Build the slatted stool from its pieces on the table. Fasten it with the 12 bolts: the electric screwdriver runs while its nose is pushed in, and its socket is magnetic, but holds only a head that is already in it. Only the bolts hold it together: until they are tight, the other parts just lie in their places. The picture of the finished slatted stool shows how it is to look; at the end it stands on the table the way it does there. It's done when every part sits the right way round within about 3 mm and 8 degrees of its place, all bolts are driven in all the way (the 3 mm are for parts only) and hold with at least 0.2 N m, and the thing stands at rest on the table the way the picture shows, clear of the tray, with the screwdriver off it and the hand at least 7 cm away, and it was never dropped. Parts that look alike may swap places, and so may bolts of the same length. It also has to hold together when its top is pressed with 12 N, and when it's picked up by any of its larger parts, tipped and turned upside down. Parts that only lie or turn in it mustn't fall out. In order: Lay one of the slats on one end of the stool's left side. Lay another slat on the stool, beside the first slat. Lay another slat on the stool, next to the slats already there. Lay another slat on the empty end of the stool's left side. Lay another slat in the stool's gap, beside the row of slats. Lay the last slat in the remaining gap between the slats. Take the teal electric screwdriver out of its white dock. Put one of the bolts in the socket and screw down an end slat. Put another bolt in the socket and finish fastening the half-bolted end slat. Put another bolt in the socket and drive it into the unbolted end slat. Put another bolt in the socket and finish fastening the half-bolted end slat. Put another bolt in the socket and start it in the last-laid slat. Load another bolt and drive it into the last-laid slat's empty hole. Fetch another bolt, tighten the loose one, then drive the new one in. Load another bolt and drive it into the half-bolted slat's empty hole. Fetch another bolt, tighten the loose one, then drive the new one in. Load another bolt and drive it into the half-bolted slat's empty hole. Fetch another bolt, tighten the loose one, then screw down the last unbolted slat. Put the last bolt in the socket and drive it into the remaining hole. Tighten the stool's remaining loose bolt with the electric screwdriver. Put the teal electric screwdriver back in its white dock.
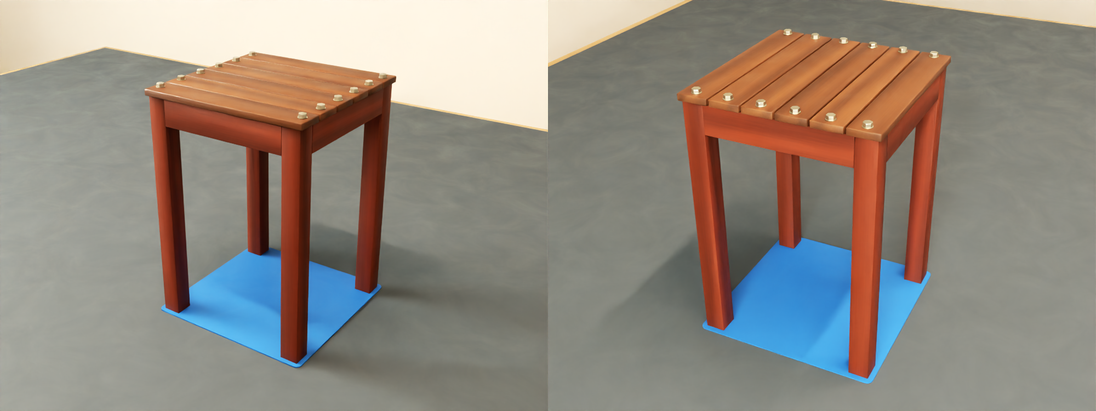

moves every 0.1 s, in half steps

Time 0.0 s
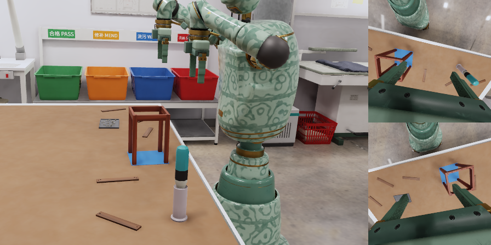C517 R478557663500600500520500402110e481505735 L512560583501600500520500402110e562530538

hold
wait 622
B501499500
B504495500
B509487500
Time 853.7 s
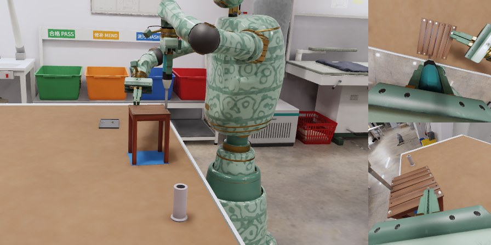C517 R456596633503549413400499496002e466565752 L486563623500600501478500597034e514525559

L503506499
L501502503
L502498501
L498498499
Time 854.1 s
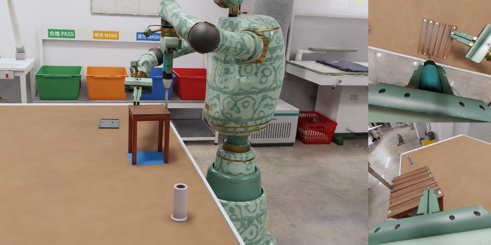C517 R456596633503549413400499496002e466565752 L485562623499600500478500597034e514524559

L500500500
hold
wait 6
L503494499
L503486499
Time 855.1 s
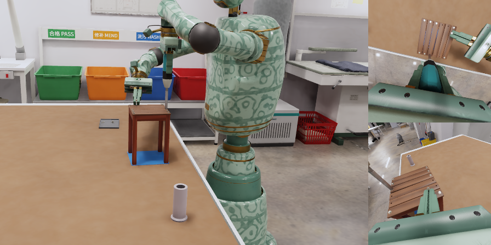C517 R456596633503549413400499496002e466565752 L485562623500600500478499597034e514524559

L502472501
L502464501
L504466502
L504476502
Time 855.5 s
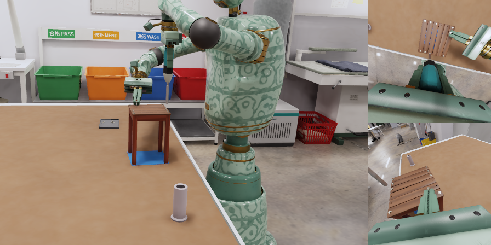C517 R456596633503549413400499496002e466565752 L486556624500600500478500597034e515521559

hold
hold
hold
L500496500
hold
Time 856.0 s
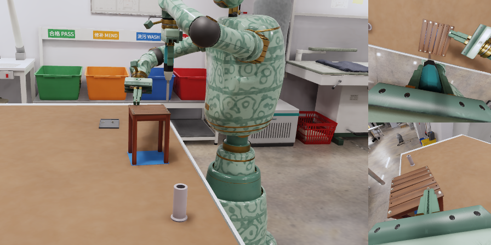C517 R456596633503549413400499496002e466565752 L486555624500600500478500597034e514520560

hold
L500498500
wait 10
L500500500
L498510499
L498522499
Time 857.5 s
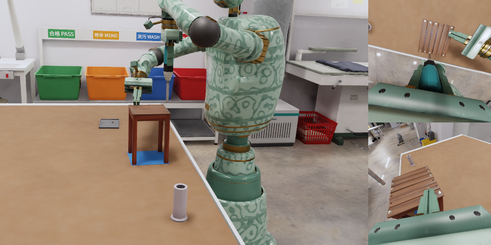C517 R456596633503549413400499496002e466565752 L486556624500600500478500597034e514520559

L498528499
L498526499
L500514500
L500502500
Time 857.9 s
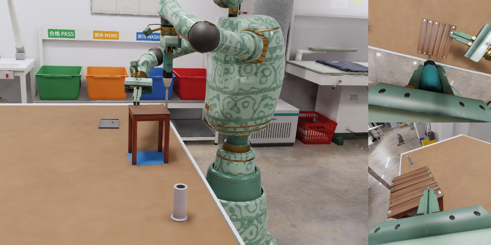C517 R456596633503549413400499496002e466565752 L485561624500600500478500598034e514524559

hold
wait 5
L500500500
L500502500
L498504499
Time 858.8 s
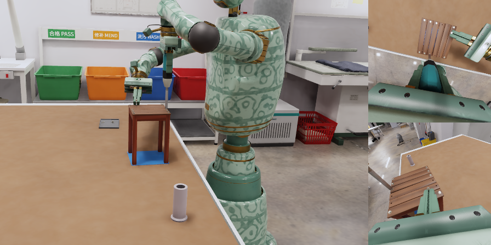C517 R456596633503549413400499496002e466565752 L485562624500600500478500597034e514524559

L499504497
L499506497
hold
L500506500
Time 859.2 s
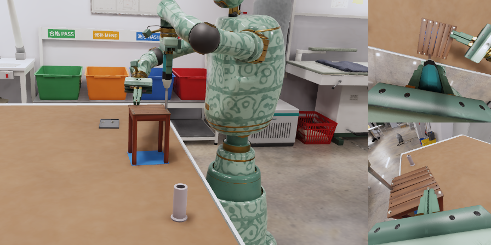C517 R456596633503549413400499496002e466565752 L485562623500600501478499597034e514525559

L500506500
L500508500
hold
hold
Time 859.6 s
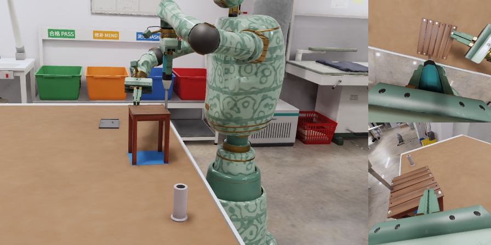C517 R456596633503549413400499496002e466565752 L485563623500600500477500597034e514525559

L501502498
hold
hold
R500508500 L502502501498500499500
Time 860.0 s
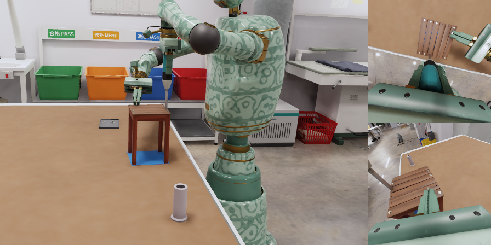C517 R456596633503549413400499496002e466565752 L485563623500600501478499597034e514525558

L501498498
L501496498
hold
hold
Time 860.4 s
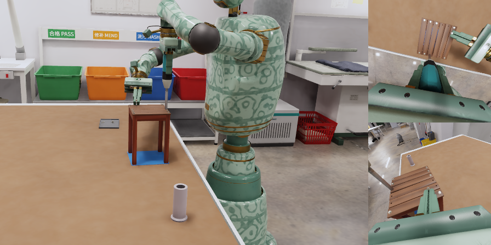C517 R456596633503549413400499496002e466565752 L485562623500600501477499597034e514525558

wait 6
L501502498
L501506498
L501508498
L501510498
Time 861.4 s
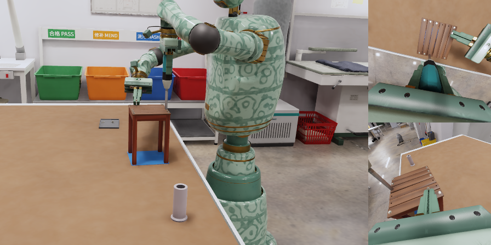C517 R456596633503549413400499496002e466565752 L485563623500600501477499597034e514525558

hold
hold
hold
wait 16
L499502497
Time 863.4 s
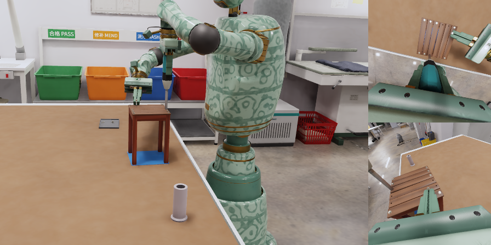C517 R456596633503549413400499496002e466565752 L485563623500600501477499597034e514525558

L498496499
L497484501498502499500
L490474507498504499500
R500504500 L474464519499510502500
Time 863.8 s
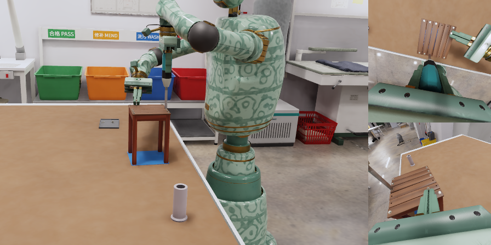C517 R456596633503549413400499496002e466565752 L484560624501600500479500598034e513523560

R500500500 L458462536499516502500
R500490504501500498500 L438468551500524500500
R498482510498498499500 L422472561500528500500
R490484526494492499500 L417476563501530503500
